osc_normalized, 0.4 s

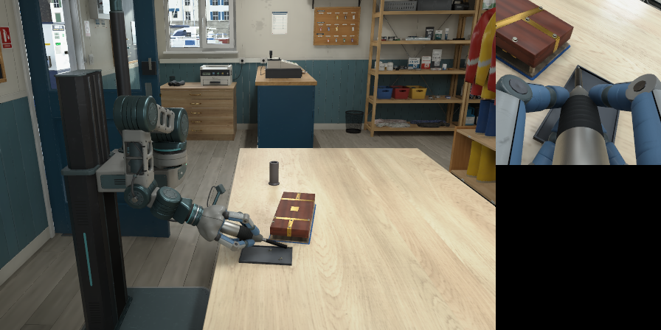R 425 -380 809, 90 7 -44, -11 -93 -36, 23, tips 0 -26 155, 28 0 156, 0 16 156, -15 0 156. Base. Camera 430 -1495 1374, -1 95 -30, 100 1 -1

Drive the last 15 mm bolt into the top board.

[0.003, -0.008, -0.002, -0.347, -0.037, 0.154, 0.90, 0.000, 0.000, 0.000, 0.000, 0.000, 0.000, 0.000, 0.000, 0.000, 0.000, 0.000, 0.000, 0.000, 0.000, 0.000]
